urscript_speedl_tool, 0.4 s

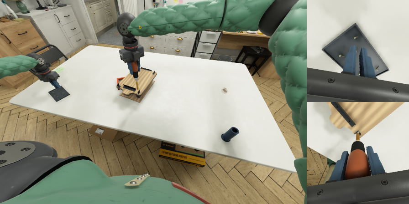R -100 352 526, 2 100 -2, 79 -1 62, 35. L -723 565 632, 0 100 0, 100 0 1, 9. Camera 604, 0 76 65, 100 0 0

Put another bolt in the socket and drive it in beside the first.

speedl(in_tool([0.002, 0.001, -0.012, 0.00, 0.00, 0.00]), a=5) # right
rq_move(255) # right
speedl(in_tool([0.000, 0.000, 0.000, 0.00, 0.00, 0.00]), a=5) # left
rq_move(233) # left
